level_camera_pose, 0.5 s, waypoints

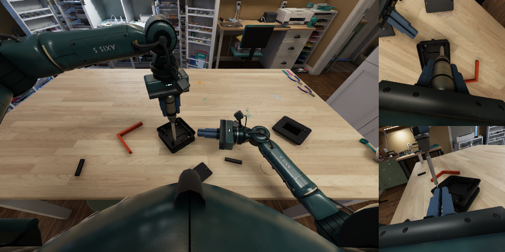R 44 406 329, -98 12 18, 18 0 98, 4. L -60 290 328, 0 100 -1, -94 0 -34, 33. Base. Head 0 48. Camera 1280, 0 74 67, 100 0 0
R511601332402512518518500598004 L485572332500600499406500466033 B500500500 E500500

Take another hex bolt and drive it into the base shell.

R501610335402512518518500598007 L485579332500600499406500466000
